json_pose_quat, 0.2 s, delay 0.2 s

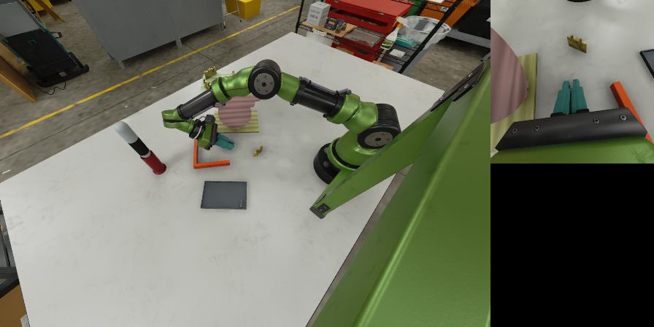R 346 219 779, -55 -55 -63, -71 70 0, 6. Camera 28 452 1291, 36 -36 -86, -71 -71 0
{"arm": {"position": [0.346, 0.219, 0.779], "rotation": [0.398, 0.347, -0.833, 0.164], "gripper": 0.006}}

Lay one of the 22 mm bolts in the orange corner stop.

{"arm": {"rotation": [0.397, 0.347, -0.834, 0.164], "gripper": 0.013}}
